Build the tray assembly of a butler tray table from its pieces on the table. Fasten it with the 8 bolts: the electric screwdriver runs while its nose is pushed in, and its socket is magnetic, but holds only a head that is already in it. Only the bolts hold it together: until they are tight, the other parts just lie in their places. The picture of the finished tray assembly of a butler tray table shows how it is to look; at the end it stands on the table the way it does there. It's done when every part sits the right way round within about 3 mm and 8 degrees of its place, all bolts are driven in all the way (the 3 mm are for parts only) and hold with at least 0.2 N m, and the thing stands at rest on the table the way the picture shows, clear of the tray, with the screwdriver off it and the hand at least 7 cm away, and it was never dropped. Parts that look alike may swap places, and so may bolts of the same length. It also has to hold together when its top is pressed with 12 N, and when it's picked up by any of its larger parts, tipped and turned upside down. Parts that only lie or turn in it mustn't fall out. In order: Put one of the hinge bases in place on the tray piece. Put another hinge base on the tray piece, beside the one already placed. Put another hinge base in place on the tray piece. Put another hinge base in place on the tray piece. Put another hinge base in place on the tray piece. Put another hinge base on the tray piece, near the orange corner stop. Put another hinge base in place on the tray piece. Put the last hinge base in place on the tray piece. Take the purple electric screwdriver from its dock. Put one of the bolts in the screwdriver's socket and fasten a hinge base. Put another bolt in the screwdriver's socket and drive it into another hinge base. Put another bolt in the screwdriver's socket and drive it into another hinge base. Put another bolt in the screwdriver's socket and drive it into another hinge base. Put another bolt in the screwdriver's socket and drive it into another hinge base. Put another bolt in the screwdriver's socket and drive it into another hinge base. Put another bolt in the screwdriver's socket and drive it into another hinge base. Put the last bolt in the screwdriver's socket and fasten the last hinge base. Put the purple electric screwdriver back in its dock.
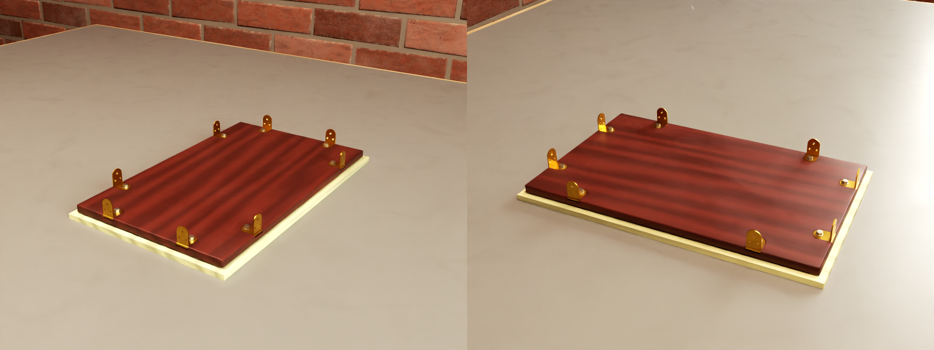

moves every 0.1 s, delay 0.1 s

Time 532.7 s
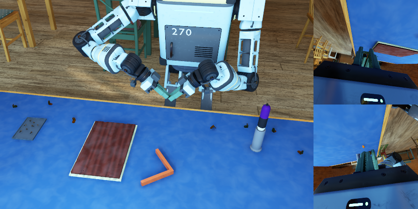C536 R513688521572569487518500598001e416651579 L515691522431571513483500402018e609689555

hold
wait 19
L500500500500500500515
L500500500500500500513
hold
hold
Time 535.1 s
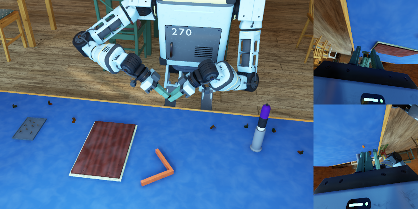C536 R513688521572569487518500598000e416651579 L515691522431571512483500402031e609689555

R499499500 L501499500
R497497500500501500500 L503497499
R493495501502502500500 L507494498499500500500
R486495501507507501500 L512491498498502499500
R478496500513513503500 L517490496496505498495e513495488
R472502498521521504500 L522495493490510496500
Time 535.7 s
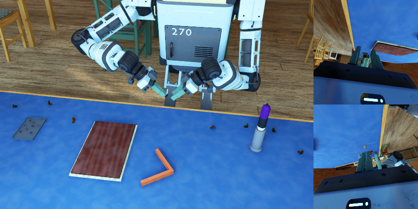C536 R508686521570570487526493596000e414649581 L519688522431572512481498402030e610689554

R469508496528529505500 L525503492485517493500
R465510495530534506500 L528511490481523490500
R463510494530537507500 L530515488478528488500
R464511495528539507500 L530517488478531488500
R465512496527540508500e496490501 L530517488479532487500
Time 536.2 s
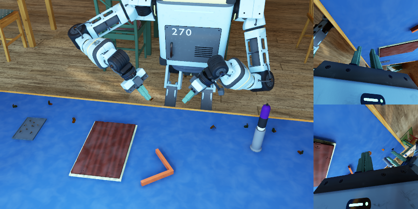C536 R490690519555583490574458552000e410643583 L534692516449585510443475422026e622682543

R464512496525541508500 L530517488482533487500
R462511495523542508500 L531517487484534486500
R463511497521543508500 L532518488486535486500
R464509496519544509500 L531516488488536486500
R464509496517545510500 L531516488490535486500
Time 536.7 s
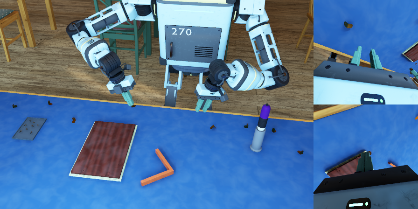C536 R470696517535594493587465466000e409640584 L551701510477597505404478481026e632672533

R464509495515545510500 L529516489492533486500
R464510495512546510500 L523515491495528488500
R465510495510546510500e499498498 L517514493497520491500
R467510496508545510500 L509510497499511495500
R469510496507542510500 L504506499499505498500
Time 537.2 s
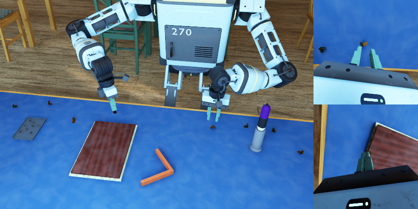C536 R451702514513599497532493405000e408639584 L563709505499600500405499532026e637665528

R475511496504534509500 L501502500
R482512497502524507500
R491510499501513503500
R497508500501505501500
R499504500
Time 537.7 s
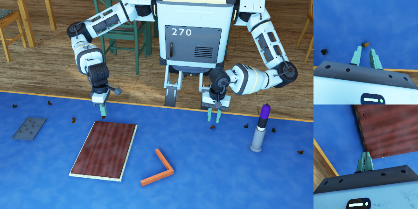C536 R441707513501600500486500401000e409641583 L564710505500600499406500534026e637665528

hold
hold
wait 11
R500501500
R500503500
R500505500
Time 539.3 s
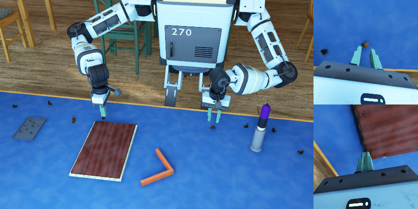C536 R441708513500600500485500401000e410641582 L564710505500600500406500534026e637665528

R500506500
R501505500
R501505500
R500505500
R500505501
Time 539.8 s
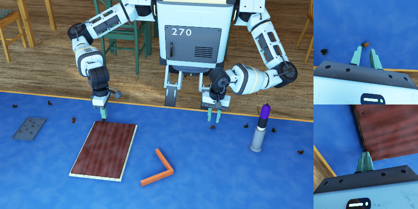C536 R441711513500600500486500401000e410642582 L564710505500600500406500534026e637665528

R500505501
R500505501
R500505500499500500500
R500505500
R499505500
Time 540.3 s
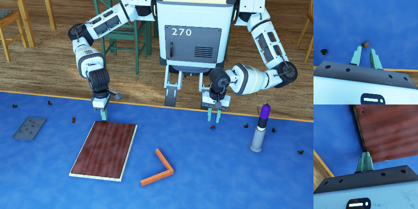C536 R441714513500600500486500401000e411643583 L564710505500600500406500534026e637665528

R500500500
hold
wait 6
R499501500
R500501500
R501501500
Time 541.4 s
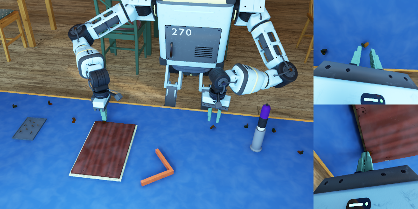C536 R441714513500600499486499401000e411644583 L564710505500600500406500534026e637665528

R502501499
R503501499
hold
R503501500
hold
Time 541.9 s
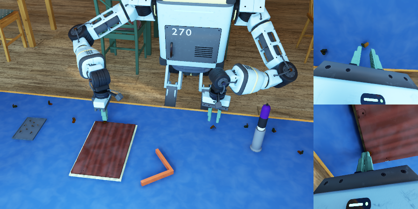C536 R442714513500600499485499401000e411644582 L564710505500600500406500534026e637665528

hold
hold
R499501499
R498501498
R497501497
R497501497
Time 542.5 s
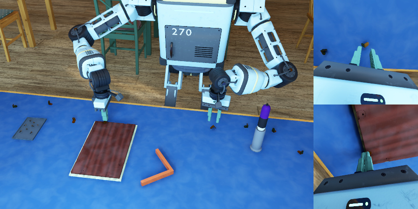C536 R442714513501600500486500401000e411644582 L564710505500600500406500534026e637665528

R498501497
hold
hold
hold
hold
R500500500
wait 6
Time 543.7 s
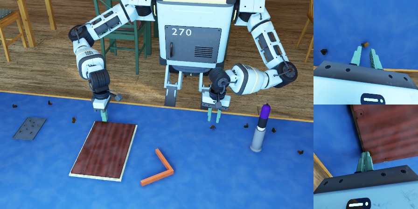C536 R442714512500600499486500401000e411644582 L564710505500600500406500534026e637665528

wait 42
R500500499500500500514
R500500499500500500512
R500500500
hold
R500499500 L500500500500502500500
R500497500 L501501500500507500500
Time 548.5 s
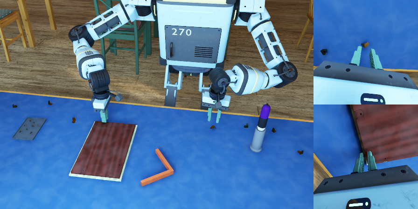C536 R442714512500600499486500401012e411644582 L564710505500600500406500534026e637665528

R500493500 L502501500500515500500
R500487501 L502502500500526500500
R500481500 L503502499500536500500
R500477500 L504502499500542500500
R500477500 L505503499500545500500
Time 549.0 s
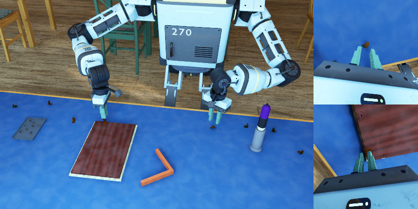C536 R441707512500600499485499401012e410642582 L565711505500600500431500572026e639662526

R499482499 L504504499500543500500
R500488500 L504506499500537500500
R500495500 L502509500500527500500
L501510500500517500500
L500511500500508500500
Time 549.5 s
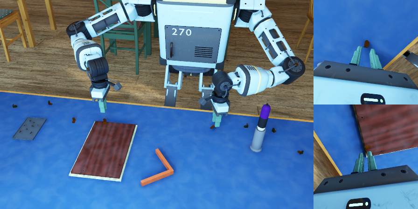C536 R441700512500600499485499401012e409640582 L567715505500600500489500599026e641657524

L501510499
L501507500
L500503500500500500474
L500501500
hold
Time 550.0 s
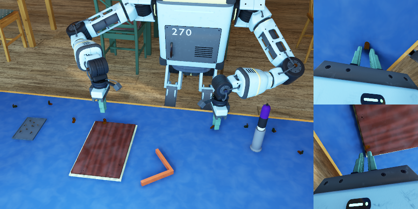C536 R441700512500600499486500401012e409640582 L567718504500600500494500600016e641658524

hold
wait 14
L500495500
L500488500
L500479500e502490494
L499475500
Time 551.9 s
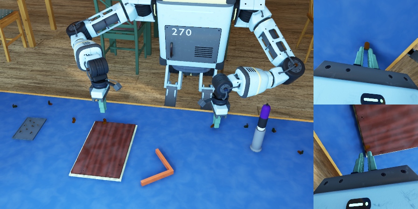C536 R441700512500600499486500401012e409640582 L567716504500600500494500600013e642657524

L500478500
L500485500
L500492500
hold
hold
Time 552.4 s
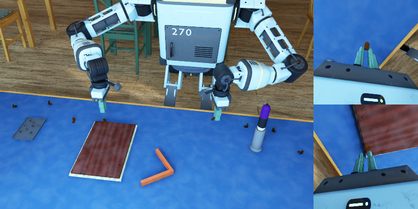C536 R441700512500600499486500401012e409640582 L567706504500600500494500600013e642653521

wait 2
B501499500
L500499500 B504495500
B509489500
B513483500
L498501499 B517479500
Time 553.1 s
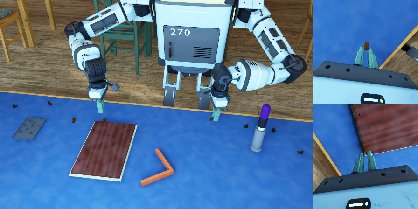C536 R438700510500600499486499401012e407640581 L564706503500600500494500600013e640653520

B521474501
R500500500 B524471501
B527467500
B528465500
B529464501
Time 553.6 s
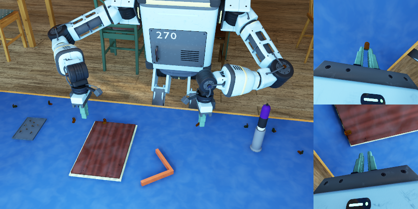C536 R421700500500600499486499401012e391640571 L546706493500600500494500600013e624653511

B529464501
B528465500
B527466500
B526469500
B523472501
